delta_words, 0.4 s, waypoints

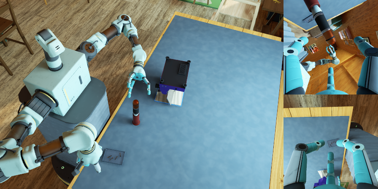R -190 961 385, 0 100 0, -58 0 82, 37, tips 0 -27 147, 23 13 147, -23 13 147. L -25 1042 834, -9 22 -97, 100 4 -9, 131, tips 0 74 147, 63 -36 147, -63 -36 147. Base. Camera 2034, 1 79 61, 100 -1 0

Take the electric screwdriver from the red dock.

R right 0 close 1t500500500i500500500m500500500 L down 61 near 2 tipnear 13 ccw 1 tipright 1 open 11t500507500i508496500m492496500 B500500500
